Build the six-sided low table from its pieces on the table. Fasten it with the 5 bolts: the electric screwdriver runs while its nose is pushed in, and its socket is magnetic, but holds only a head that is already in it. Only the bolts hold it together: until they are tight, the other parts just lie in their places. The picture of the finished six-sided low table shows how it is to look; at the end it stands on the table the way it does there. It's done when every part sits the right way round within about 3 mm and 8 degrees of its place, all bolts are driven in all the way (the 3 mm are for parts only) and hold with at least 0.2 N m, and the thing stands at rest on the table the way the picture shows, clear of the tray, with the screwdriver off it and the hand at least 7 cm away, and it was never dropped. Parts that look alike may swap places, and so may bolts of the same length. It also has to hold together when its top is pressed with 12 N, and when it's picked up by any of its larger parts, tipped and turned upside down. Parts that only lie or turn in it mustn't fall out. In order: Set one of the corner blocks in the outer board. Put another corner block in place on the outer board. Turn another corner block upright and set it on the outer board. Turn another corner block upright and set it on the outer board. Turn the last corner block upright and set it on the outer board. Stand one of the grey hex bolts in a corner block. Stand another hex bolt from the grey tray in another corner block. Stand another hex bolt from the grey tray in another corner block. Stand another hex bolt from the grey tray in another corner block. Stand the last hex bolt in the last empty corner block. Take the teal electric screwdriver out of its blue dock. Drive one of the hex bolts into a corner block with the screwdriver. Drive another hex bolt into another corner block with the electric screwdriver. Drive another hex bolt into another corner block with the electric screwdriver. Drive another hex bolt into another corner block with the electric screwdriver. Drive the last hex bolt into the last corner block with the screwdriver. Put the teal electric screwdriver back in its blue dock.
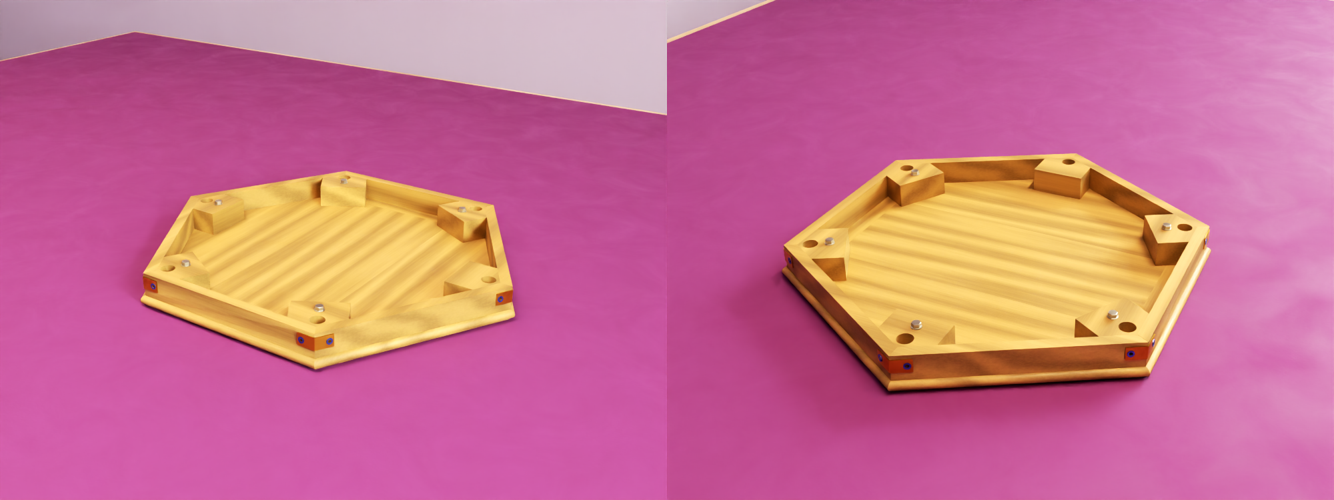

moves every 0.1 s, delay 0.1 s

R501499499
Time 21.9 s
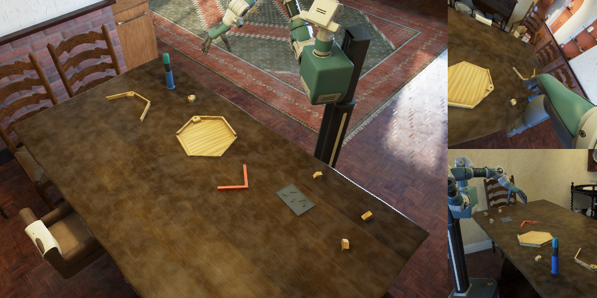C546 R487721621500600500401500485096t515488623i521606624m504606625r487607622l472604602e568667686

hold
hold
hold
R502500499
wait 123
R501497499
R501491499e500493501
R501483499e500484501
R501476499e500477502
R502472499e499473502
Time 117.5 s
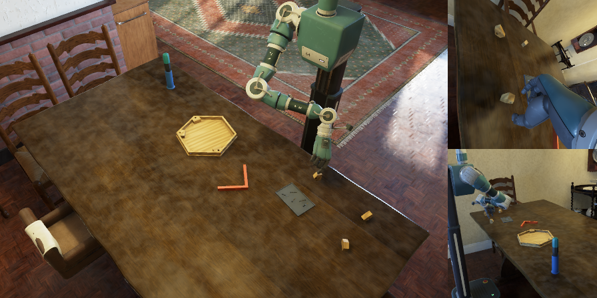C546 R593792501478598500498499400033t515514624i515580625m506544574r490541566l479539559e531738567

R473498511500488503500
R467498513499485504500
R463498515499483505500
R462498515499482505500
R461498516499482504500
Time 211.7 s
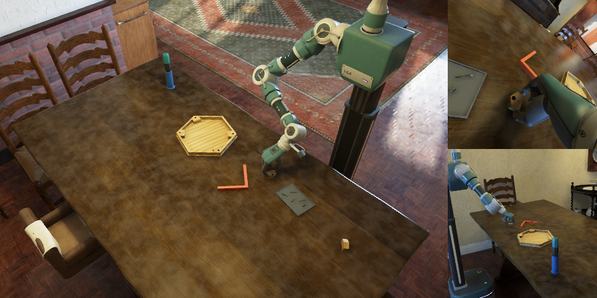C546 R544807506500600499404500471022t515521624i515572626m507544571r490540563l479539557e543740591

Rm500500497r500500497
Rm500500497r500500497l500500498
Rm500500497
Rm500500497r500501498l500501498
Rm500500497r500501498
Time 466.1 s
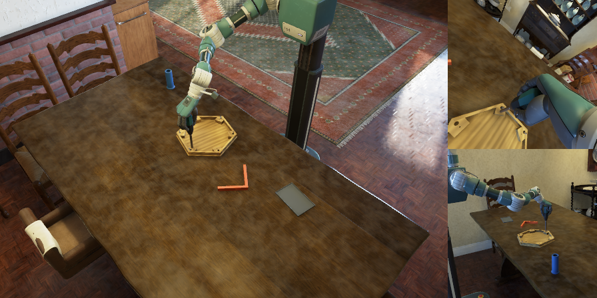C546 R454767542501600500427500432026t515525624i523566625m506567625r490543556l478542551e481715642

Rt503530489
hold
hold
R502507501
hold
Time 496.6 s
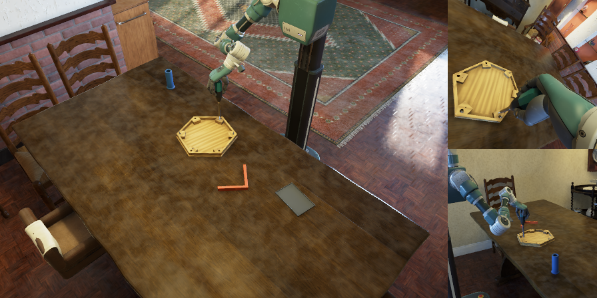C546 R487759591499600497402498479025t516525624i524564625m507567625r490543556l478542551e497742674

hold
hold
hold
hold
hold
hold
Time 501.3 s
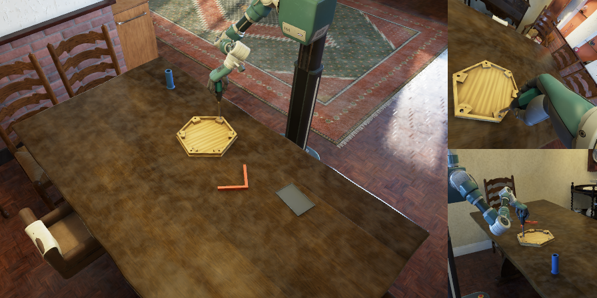C546 R487759592499600496402498479025t516525624i524564625m507567625r490543556l478542551e498742675

R502499500
R502500501
R503501501
R502501501
R502502501t503530489
R501502501i497487496
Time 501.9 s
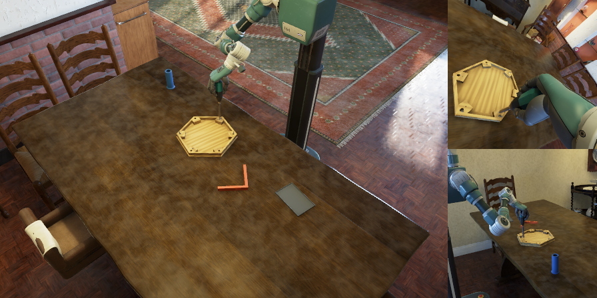C546 R487760592499600496402498479025t516525624i524564625m507567625r490543556l478542551e498742675

R501501501
R501501500
R501502500
R501498500
hold
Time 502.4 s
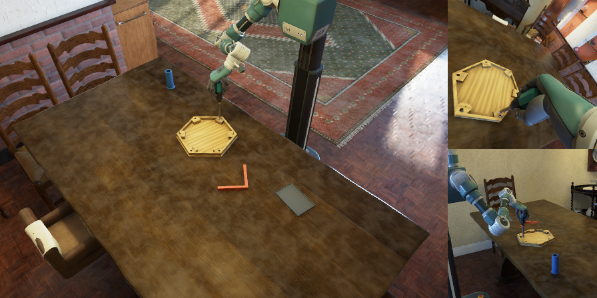C546 R487761592499600496402498479025t516525624i523565625m507567625r490543556l478542551e498742676

hold
R502499500
Rt501530489
hold
hold
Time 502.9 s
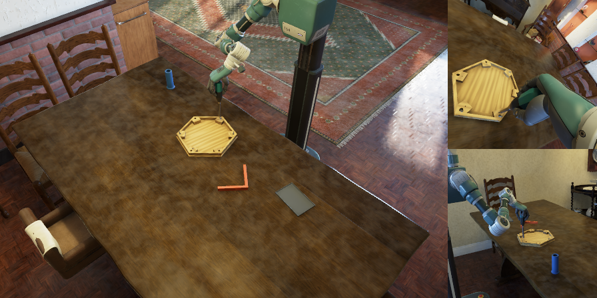C546 R487761592499600496402498479025t516525624i523565625m507567625r490543556l478542551e498742676

hold
R502497499
R502495499
R502495499
hold
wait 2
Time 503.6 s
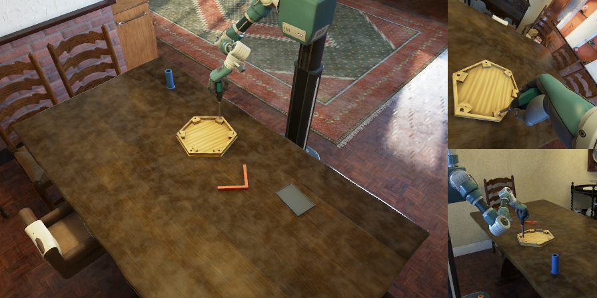C546 R488760592499600497402498479025t516525624i523565625m507567625r490543556l478542551e498742675

hold
hold
hold
Rt501530489
hold
hold
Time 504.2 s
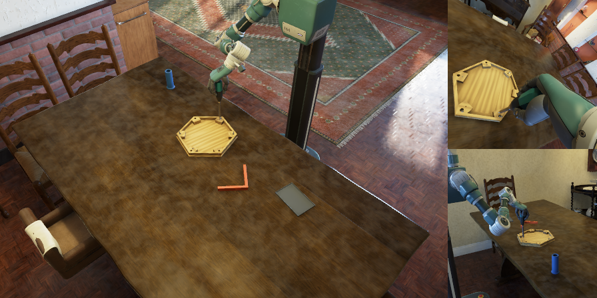C546 R488760592499600496402498479025t516525624i523565625m507567625r490543556l478542551e498742675

hold
hold
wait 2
Rt501529489
hold
hold
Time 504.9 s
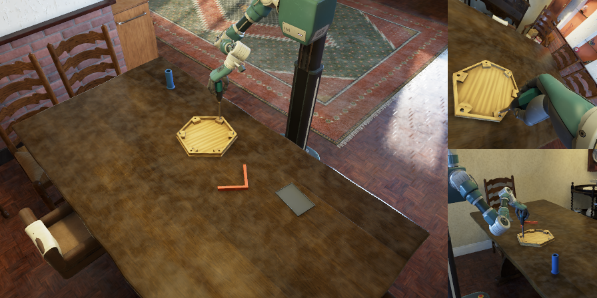C546 R488760592499600496402498479025t516525624i523565625m507567625r490543556l478542551e498742675

hold
Ri499487496
hold
hold
R501499500
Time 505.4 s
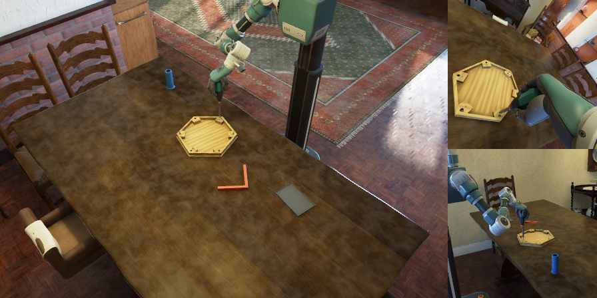C546 R488760592499600496402498479025t515525624i524564625m507567625r490543556l478542551e498742675

R500500500
R500501500
R500501500
R501501501
R501501501
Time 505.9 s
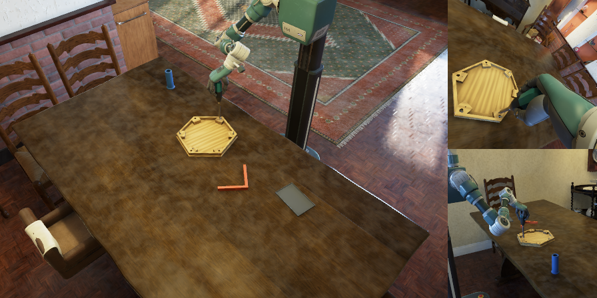C546 R487761592499600496402498479025t515525624i524564625m507567625r490543556l478542551e498742676

R501501500
R501501500
R502501500
R502502500
R502502500
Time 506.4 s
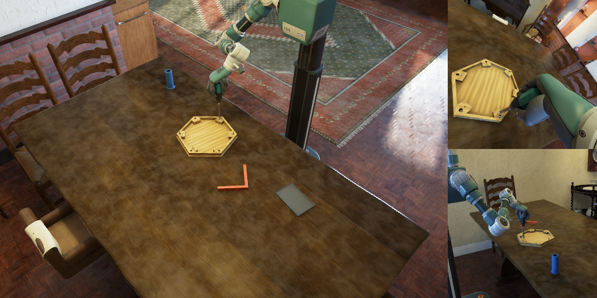C546 R487762592499600496402498479025t515525624i524564625m507567625r490543556l478542551e499743676

R502502501
R502502501
R502502501
R502502501
R502501501t502530490
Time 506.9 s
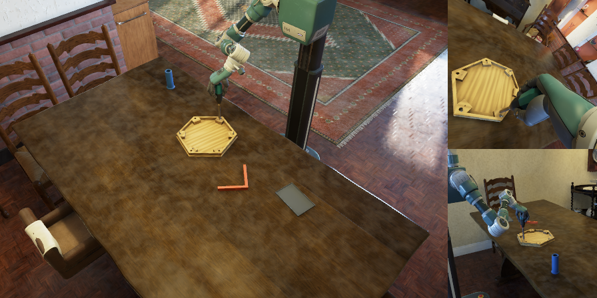C546 R487764592499600496402498479025t515525624i524564625m507567625r490543556l478542551e499743677

hold
hold
Rt503530489
hold
hold
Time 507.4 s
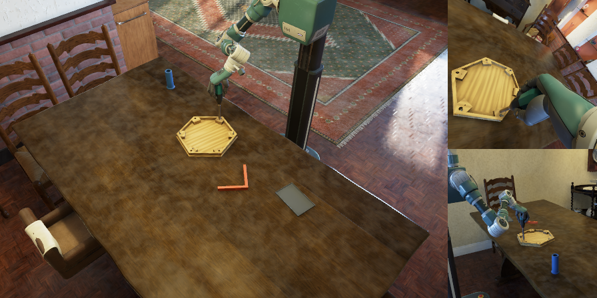C546 R487764593499600496402498479025t515525624i524564625m507567625r490543556l478542551e499743678

R501500500
R501503500
R502506500
R502507500
R502508500
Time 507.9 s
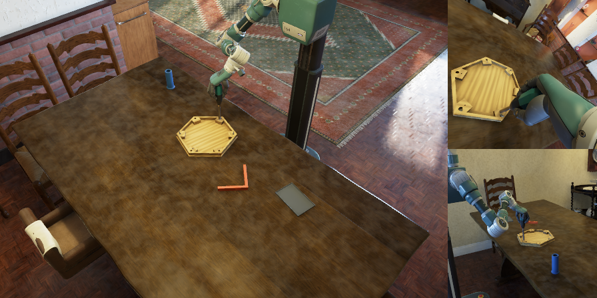C546 R487766592498600496402497479025t516525624i524564625m507567625r490543556l478542551e500744678

R501505500
hold
hold
R502505501i497487496
hold
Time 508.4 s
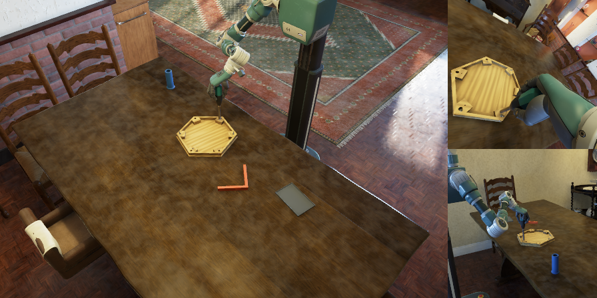C546 R487767592498600496402497479025t516526624i524564625m507567625r490543556l478542551e500744678

R502504501
hold
R502504500
hold
hold
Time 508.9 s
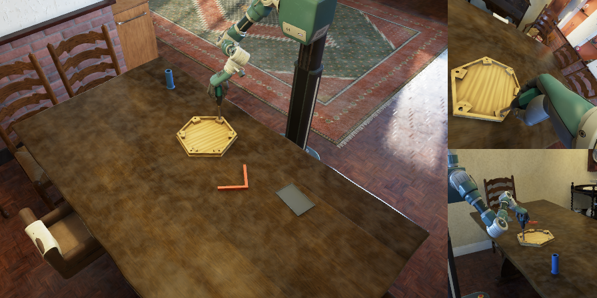C546 R487767592498600496402497479025t516526624i524564625m507567625r490543556l478542551e500744678

R502505501
hold
R502504501
hold
hold
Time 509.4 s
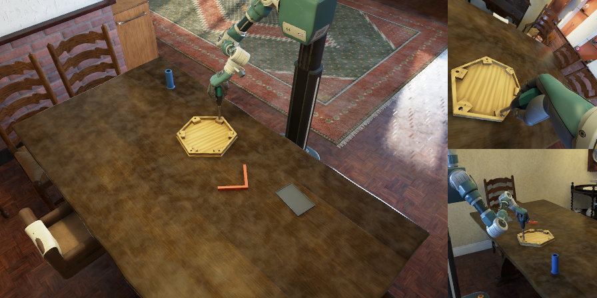C546 R487767592498600496402497479025t516526624i524564625m507567625r490543556l478542551e500744678

R502505500
hold
R502504501
R502504501
hold
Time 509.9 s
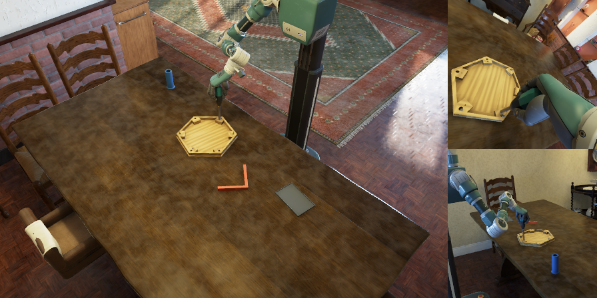C546 R487767592498600496402497479025t516526624i524564625m507567625r490543556l478542551e500744678

R502505501
hold
hold
hold
hold
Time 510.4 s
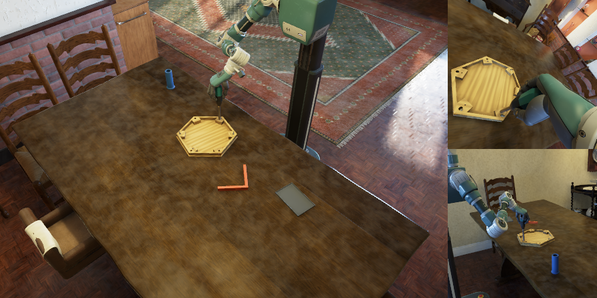C546 R487767592498600496402497479025t516526624i524564625m507567625r490543556l478542551e500744679

R502505501
hold
hold
hold
hold
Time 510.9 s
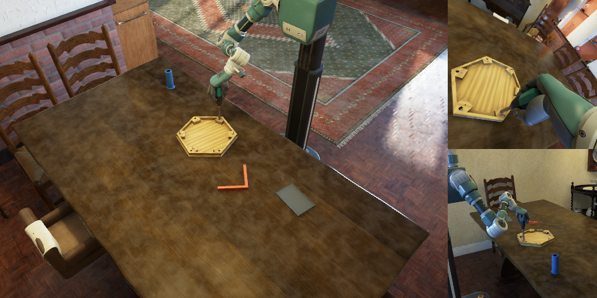C546 R487768592498600496402497479025t516526624i524564625m507567625r490543556l478542551e500744679

R502505501
hold
hold
hold
hold
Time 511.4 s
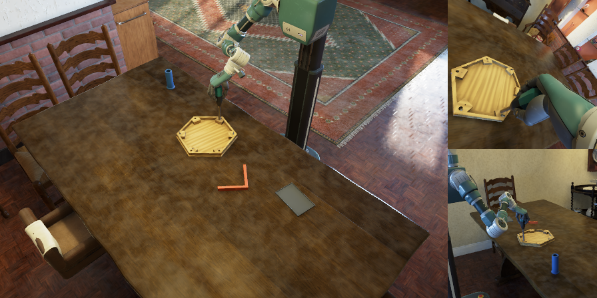C546 R487768592498600496402497479025t516526624i524564625m507567625r490543556l478542551e500744679

R502505501
hold
hold
hold
R502505501
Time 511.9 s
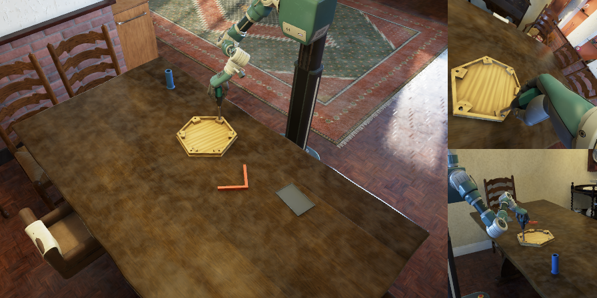C546 R487768592498600496402497479025t516526624i524564625m507567625r490543556l478542551e501744679

Ri498488496
hold
hold
hold
R502505501
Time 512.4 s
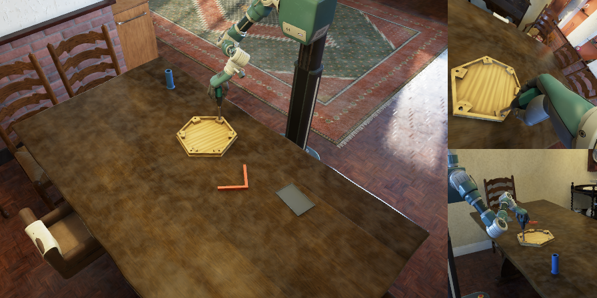C546 R487768592498600496402497479025t516526624i524564625m507567625r490543556l478542551e501744679

hold
hold
R502505501
Rt509530490m498482493
hold
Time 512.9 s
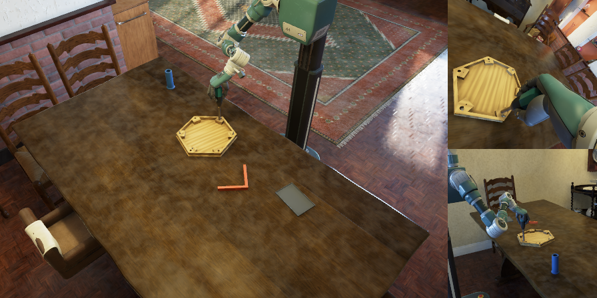C546 R487768592498600495402497478025t514526624i524564625m507568625r490543556l478542551e501744679

hold
hold
Rt503530489
R502505501
Rt502530489
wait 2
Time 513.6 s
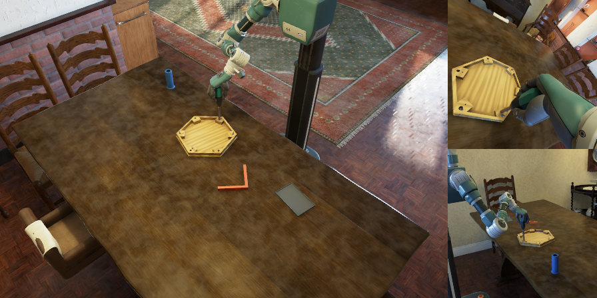C546 R487768592498600496402497479025t516525624i524564625m507567625r490543556l478542551e501744679

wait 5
Re661574453
hold
Ri498487496
R497511523506505500500t501530489m499484493
R499504511
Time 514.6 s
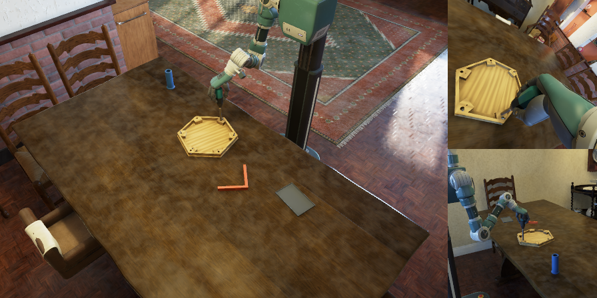C546 R488768592499600496402498478026t514526624i524564625m507568625r490543556l478542551e540762666

R498500502e493499504
R494500501502501497500t506530490e483497501
R489501498503500492500t503529490e473494494
R483502496504500488500e466492489
R480503495505500485500e463489487
